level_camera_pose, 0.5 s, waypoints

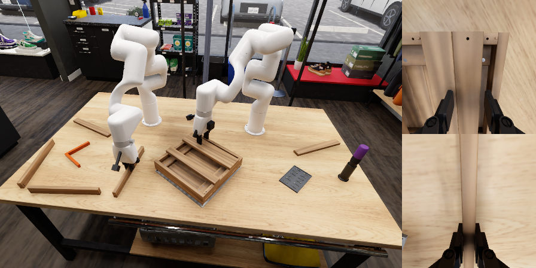R -325 764 696, 0 100 -1, -98 0 19, 15. L 27 690 829, 0 100 1, 65 0 76, 46. Camera 807, 2 63 78, 100 -3 0
R419691424500600499402500519015 L507672457500600501565500576046

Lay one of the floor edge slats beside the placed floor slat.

R419683424500600499402500519000 L507661455501600504554496584056
